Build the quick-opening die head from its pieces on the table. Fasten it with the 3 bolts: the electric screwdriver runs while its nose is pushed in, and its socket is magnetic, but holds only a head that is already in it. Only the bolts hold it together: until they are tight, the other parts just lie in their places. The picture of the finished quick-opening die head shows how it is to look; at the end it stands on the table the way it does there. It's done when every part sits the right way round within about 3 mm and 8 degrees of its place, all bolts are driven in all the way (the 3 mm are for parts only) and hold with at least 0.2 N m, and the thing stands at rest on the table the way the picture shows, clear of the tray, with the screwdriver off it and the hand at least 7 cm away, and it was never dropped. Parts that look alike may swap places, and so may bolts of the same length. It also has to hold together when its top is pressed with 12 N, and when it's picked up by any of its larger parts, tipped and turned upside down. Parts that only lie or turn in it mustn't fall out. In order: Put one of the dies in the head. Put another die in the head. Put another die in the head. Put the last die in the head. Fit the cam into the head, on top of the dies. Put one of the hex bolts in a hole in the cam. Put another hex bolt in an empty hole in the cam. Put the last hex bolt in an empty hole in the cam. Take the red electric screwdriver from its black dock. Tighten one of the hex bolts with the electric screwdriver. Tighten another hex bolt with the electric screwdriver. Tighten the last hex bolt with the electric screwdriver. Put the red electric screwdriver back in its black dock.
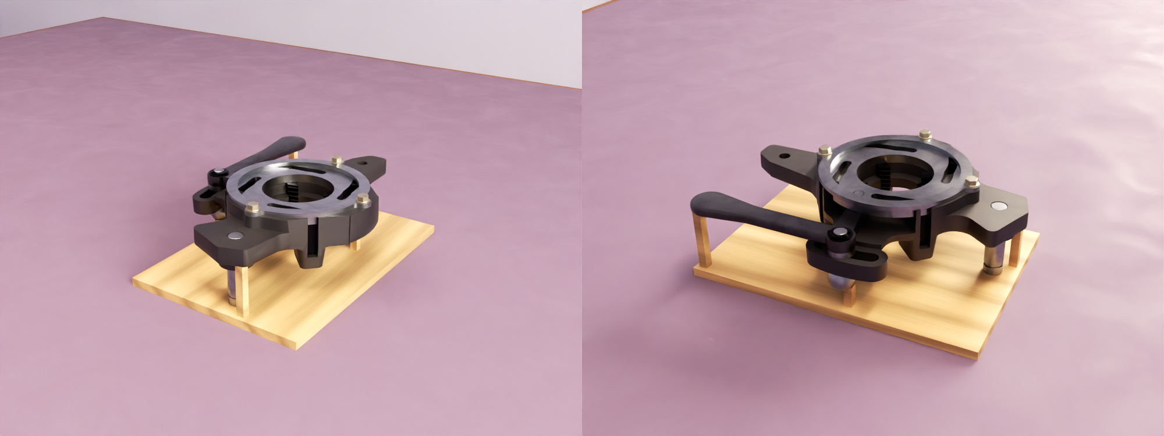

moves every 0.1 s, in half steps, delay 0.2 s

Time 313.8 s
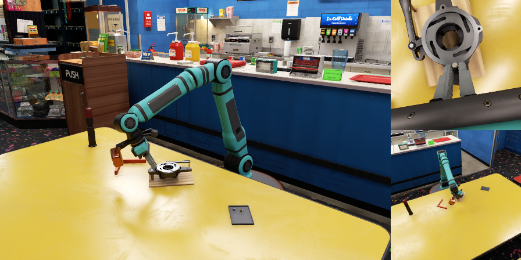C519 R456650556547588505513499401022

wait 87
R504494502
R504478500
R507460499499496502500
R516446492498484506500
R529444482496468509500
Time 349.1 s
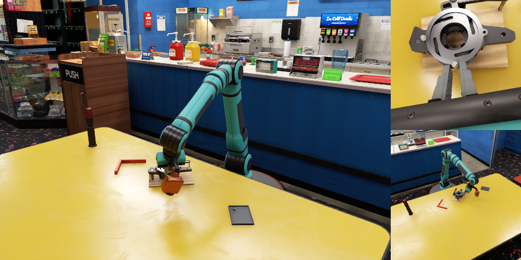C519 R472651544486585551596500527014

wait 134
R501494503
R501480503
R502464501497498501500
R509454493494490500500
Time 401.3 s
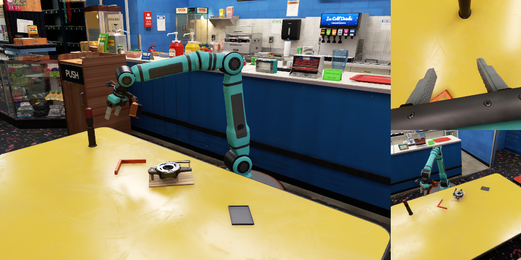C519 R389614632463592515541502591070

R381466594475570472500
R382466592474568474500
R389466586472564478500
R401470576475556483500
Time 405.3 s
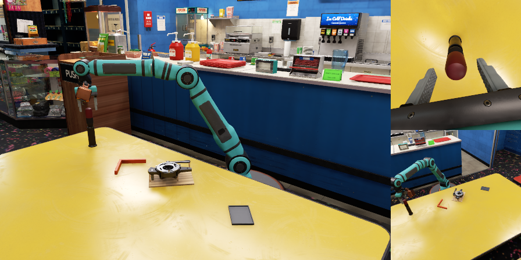C519 R352617660501600501592498538070

R504540500
R504520500
hold
hold
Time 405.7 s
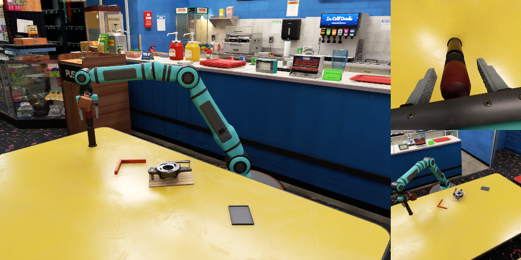C519 R353628660501600502592498538070

R502498501500500500460
R502496501500500500460
R502496501500500500460
R504496502500500500460
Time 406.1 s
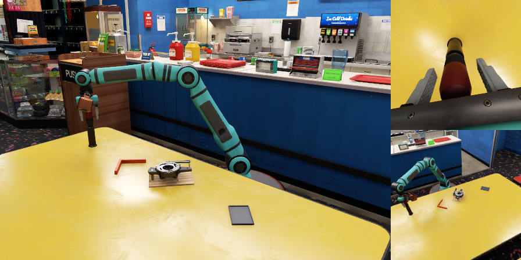C519 R353628660501600502592498538058

R506496502500500500490
R506496502500500500490
R506496502501500498490
hold
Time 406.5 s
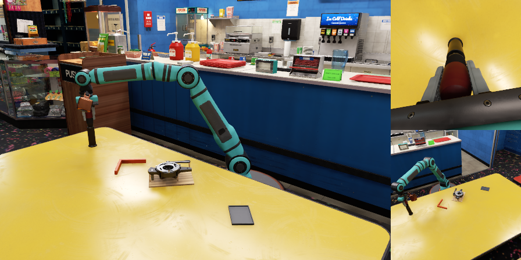C519 R352628660501600501592499538037

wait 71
R506492502
R506478502
R506454502
R506414500
R503380497
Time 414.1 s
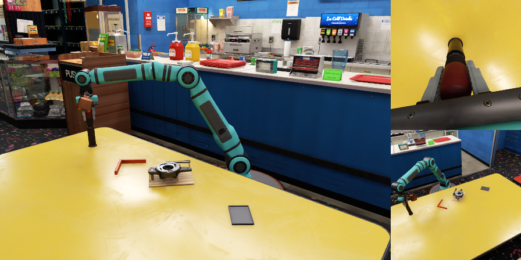C519 R352628660501600501592499538037

R503356497
R503348497
R511358494
R526378485
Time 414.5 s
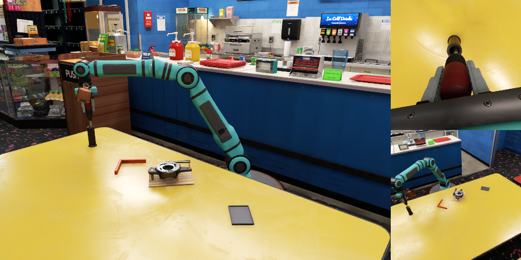C519 R353611659502600502592498538037

R555416462
R583452441499500502500
R606482423
R618496415
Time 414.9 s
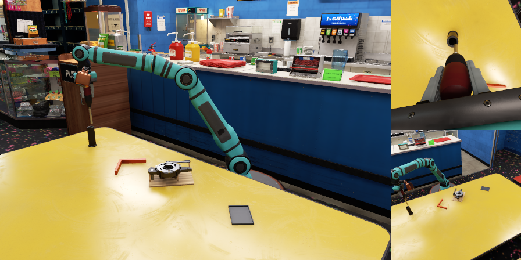C519 R355594657502600502592498538037

R622502410
R624502411
R625502409
R625502407
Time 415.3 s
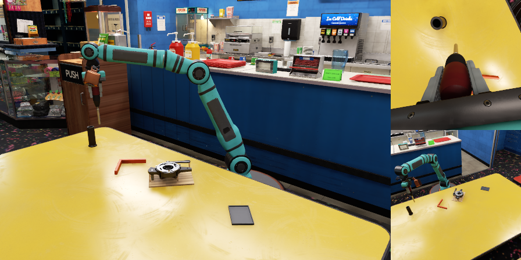C519 R372593645501600502592498538037

R626502405497498501500
R626504405
R628504406
R628506406
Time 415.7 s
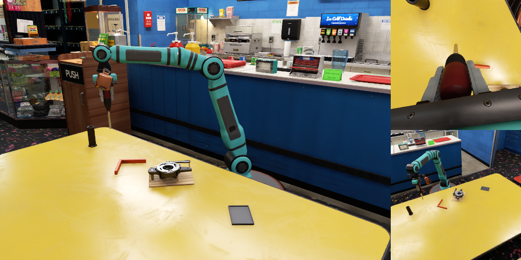C519 R390595630501600502592498538037

R630508407498500499500
R629510408
R626510410
R625510409
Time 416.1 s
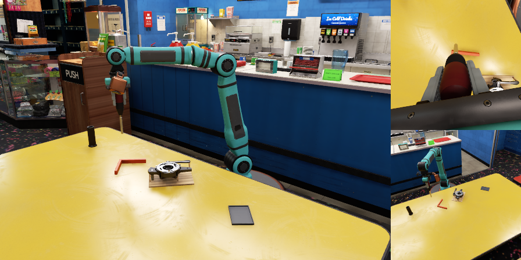C519 R409596615501600501592499539037

R623510408
R625508409497500501500
R627506408
R627504408
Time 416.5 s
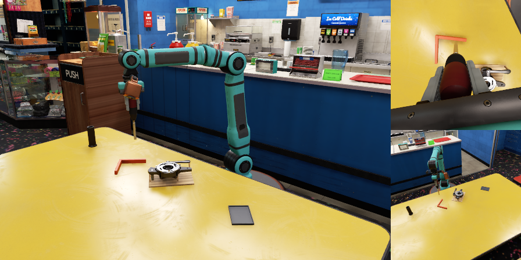C519 R428599601501600501592499539037

R625504407
R622506405
R623504406
R623504406
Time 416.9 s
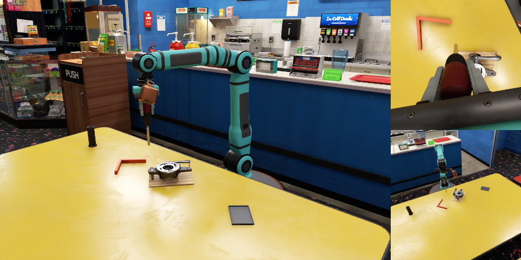C519 R447600587500600500592500539037

R622502405
R619504406
R610512412498500499500
R596522425
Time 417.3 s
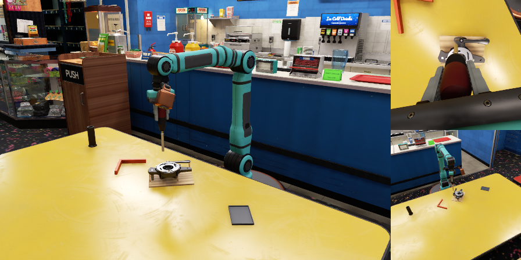C519 R465602572500600500592500539037

R569532449
R542538472
R520528489
hold
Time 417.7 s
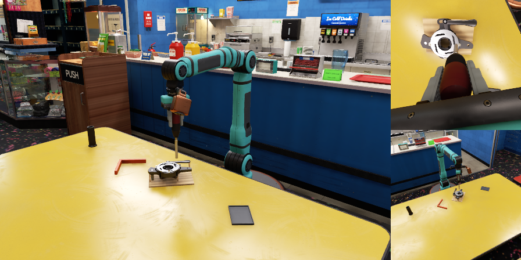C519 R480605560500600500592500539037

hold
hold
hold
hold
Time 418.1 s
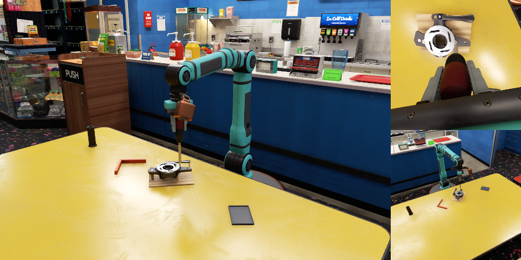C519 R482609558501600499592499539037

R500496500499500502500
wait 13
R503496503
R501498507
R502500512
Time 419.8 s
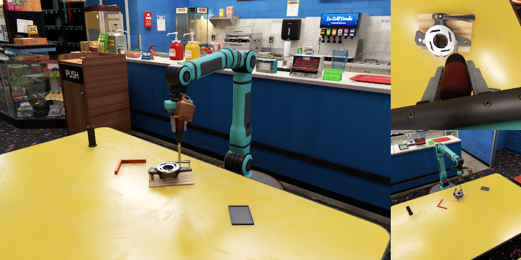C519 R482609558500600499592500539037

R501502513
R501502513
R502502510
R502504505
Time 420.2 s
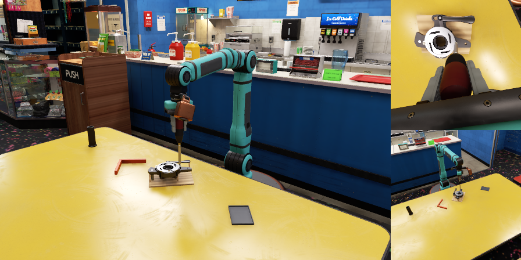C519 R482610559500600499592500539037

R503506503
R502508501
R502510501
R502512501
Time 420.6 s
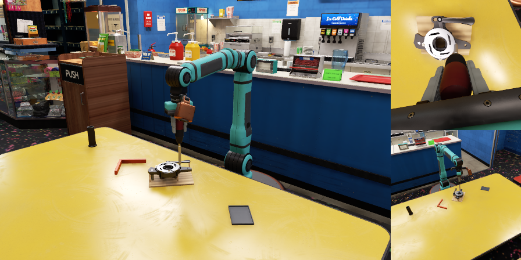C519 R482611560500600499592500539037

R502516501
R502516501
R502514501
R501512503
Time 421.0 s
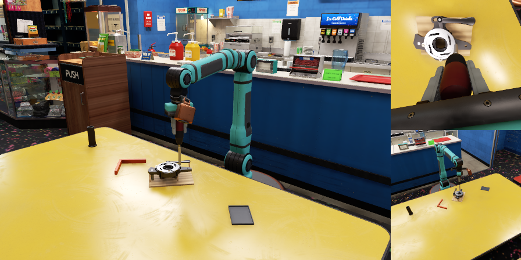C519 R482613560500600499592501539037

R502512501501500498500
hold
R502514501
hold
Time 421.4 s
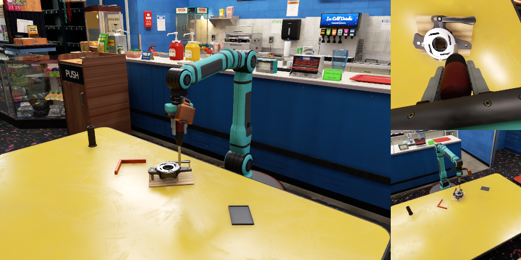C519 R482613560499600498592501539037

hold
R503514503
hold
R504516502
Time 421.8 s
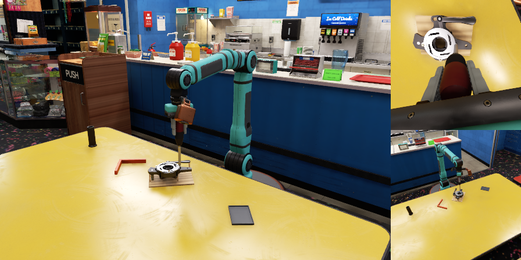C519 R482613560499600499592501539037

hold
R502516501
hold
R501516503
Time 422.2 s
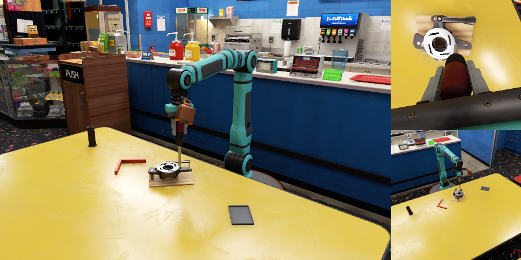C519 R482614560499600498592501539037

hold
R503516503
hold
hold
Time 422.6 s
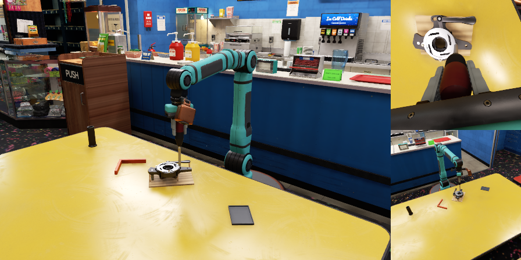C519 R482614560499600498592501539037

R501516503
hold
hold
hold
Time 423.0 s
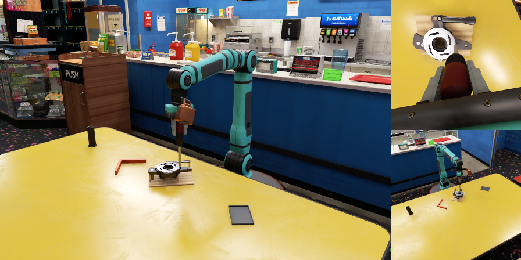C519 R482614560499600498592501539037

hold
hold
hold
hold
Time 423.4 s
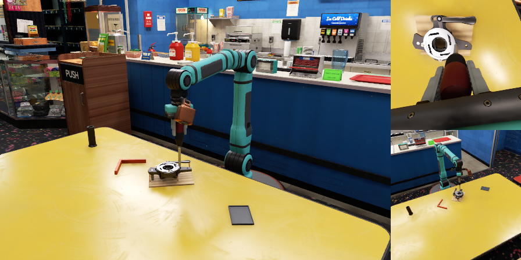C519 R482614560499600498592501539037

hold
hold
hold
hold
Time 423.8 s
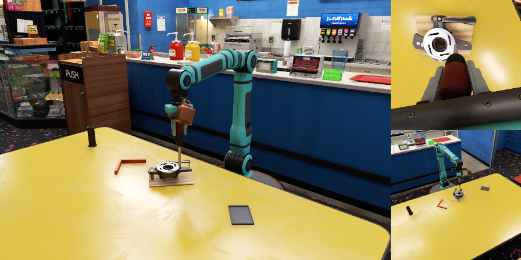C519 R482614560499600498592501539037

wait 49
R504508502
R504498502
R502482501
R501466503
